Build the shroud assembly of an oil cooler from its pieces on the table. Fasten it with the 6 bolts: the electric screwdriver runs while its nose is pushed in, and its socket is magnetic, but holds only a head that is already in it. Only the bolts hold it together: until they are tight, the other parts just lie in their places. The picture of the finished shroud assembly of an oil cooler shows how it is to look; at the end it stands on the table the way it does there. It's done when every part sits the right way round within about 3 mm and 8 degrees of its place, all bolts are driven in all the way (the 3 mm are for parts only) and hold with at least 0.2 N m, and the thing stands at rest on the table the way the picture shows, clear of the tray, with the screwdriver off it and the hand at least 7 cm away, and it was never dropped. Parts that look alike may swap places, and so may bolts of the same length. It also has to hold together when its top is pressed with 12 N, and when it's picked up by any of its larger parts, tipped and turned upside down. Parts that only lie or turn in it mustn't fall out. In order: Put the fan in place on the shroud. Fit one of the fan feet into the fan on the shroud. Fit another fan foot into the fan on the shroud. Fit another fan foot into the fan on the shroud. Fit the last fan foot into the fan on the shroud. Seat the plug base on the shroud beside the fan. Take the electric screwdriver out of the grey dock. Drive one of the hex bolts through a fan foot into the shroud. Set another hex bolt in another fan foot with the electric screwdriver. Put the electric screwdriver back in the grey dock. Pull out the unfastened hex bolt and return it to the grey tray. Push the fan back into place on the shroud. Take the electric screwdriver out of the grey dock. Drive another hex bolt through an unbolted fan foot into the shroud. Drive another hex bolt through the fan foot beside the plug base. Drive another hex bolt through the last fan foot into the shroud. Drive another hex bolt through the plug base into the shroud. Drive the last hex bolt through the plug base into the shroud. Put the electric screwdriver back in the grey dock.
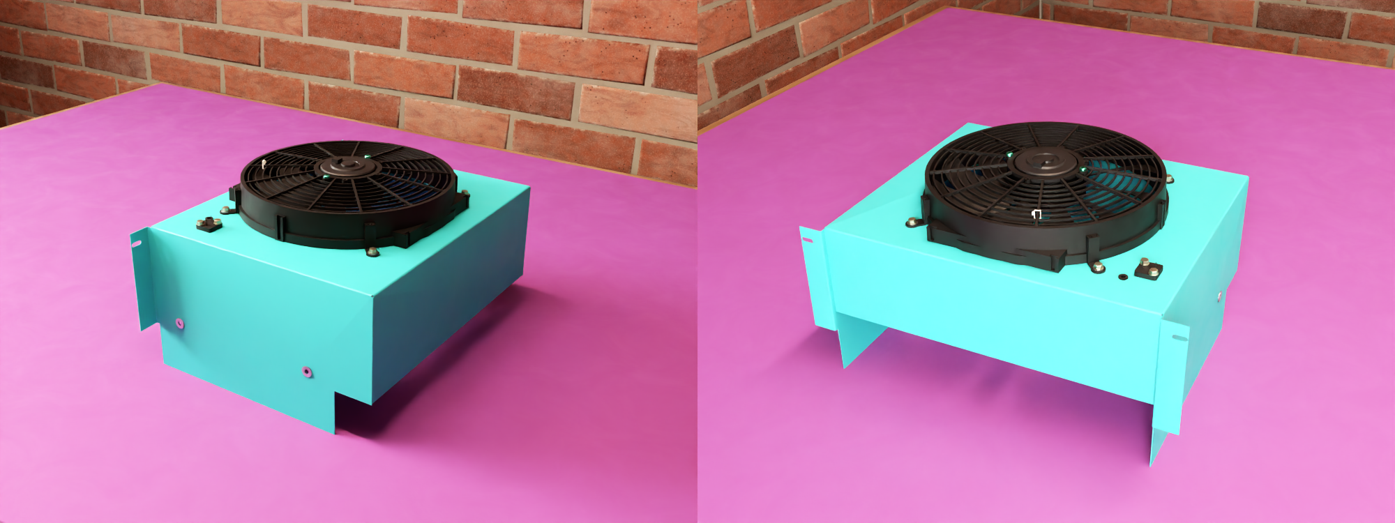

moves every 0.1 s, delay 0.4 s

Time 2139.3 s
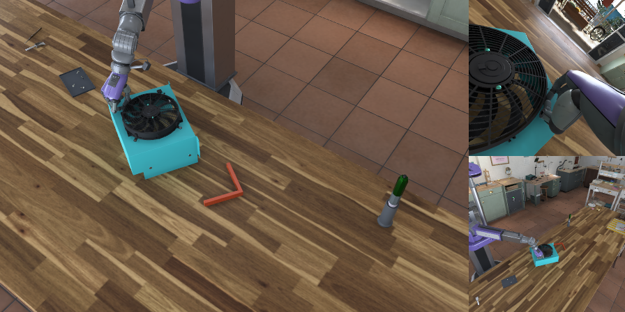C550 R402800552511599505445510417000t518541602i520556603m507533577r492530570l483531562e412746600

hold
R499500502
R498499502
Rt500503498
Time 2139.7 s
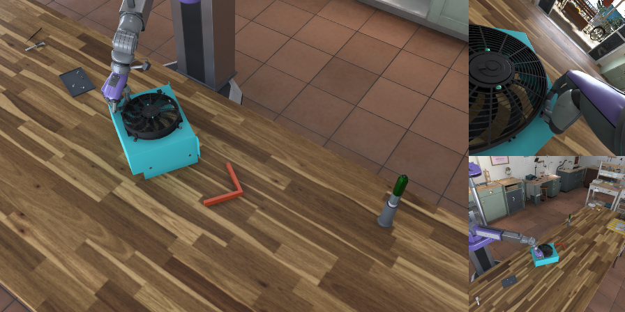C550 R402800552511599505445510417000t518541602i520556603m507533577r492530570l483531562e412746600

R499499501
hold
hold
hold
hold
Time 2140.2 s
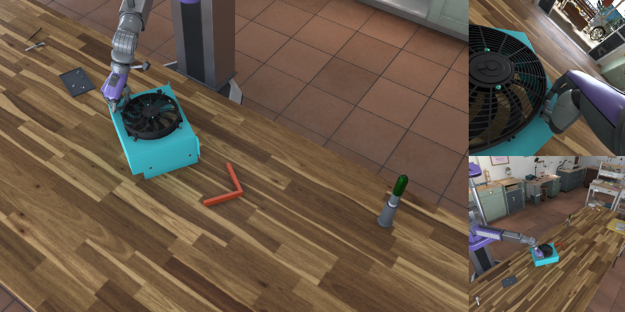C550 R402800553511599505445510417000t518541603i520556602m507533577r492530570l483531562e412746600

hold
hold
Ri500500501
R499499502
